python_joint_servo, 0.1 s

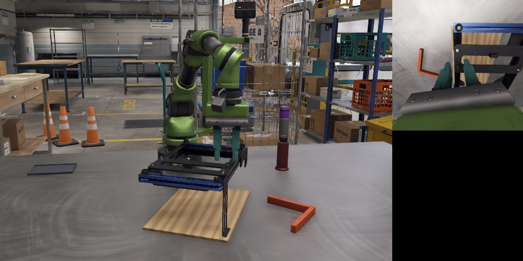R joints 35 40 -7 62 -23 94 170, 411 -334 180, 0 0 -100, -86 -51 0, 30. Camera 859 -1052 431, -58 78 -22, 80 60 0
arm.servo_j([0.614, 0.706, -0.128, 1.075, -0.405, 1.638, 2.962])
arm.gripper.move(0.030)

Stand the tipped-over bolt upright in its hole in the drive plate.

arm.servo_j([0.611, 0.708, -0.128, 1.076, -0.403, 1.633, 2.969])
